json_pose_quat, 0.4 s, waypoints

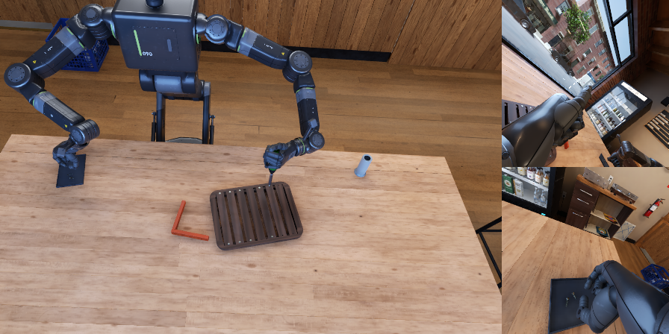R 427 -319 798, 19 -7 -98, -32 -95 0, 4, tips 17 33 107, 18 61 108, 7 44 74, -10 40 66, -21 39 59. L 451 388 990, -10 -99 9, -99 9 -13, 0, tips 65 -95 79, 22 -34 66, 5 -31 64, -11 -27 58, -28 -39 73. Base. Camera 1212 330 1881, -61 3 -79, -2 100 6
{"right": {"position": [0.427, -0.319, 0.798], "rotation": [0.017, 0.982, -0.160, 0.102], "gripper": 0.004, "thumb": [0.017, 0.033, 0.107], "index": [0.018, 0.061, 0.108], "middle": [0.007, 0.044, 0.074], "ring": [-0.010, 0.040, 0.066], "little": [-0.021, 0.039, 0.059]}, "left": {"position": [0.451, 0.388, 0.990], "rotation": [0.514, 0.418, -0.532, 0.528], "gripper": 0.000, "thumb": [0.065, -0.095, 0.079], "index": [0.022, -0.034, 0.066], "middle": [0.005, -0.031, 0.064], "ring": [-0.011, -0.027, 0.058], "little": [-0.028, -0.039, 0.073]}, "base": [0.000, 0.000, 0.000]}

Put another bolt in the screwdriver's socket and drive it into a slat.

{"right": {"thumb": [0.017, 0.034, 0.107], "middle": [0.006, 0.043, 0.074]}, "left": {"position": [0.450, 0.388, 0.986], "rotation": [0.513, 0.419, -0.533, 0.526], "thumb": [0.064, -0.095, 0.079], "index": [0.022, -0.036, 0.061], "middle": [0.005, -0.035, 0.059], "ring": [-0.012, -0.030, 0.055], "little": [-0.028, -0.039, 0.070]}}
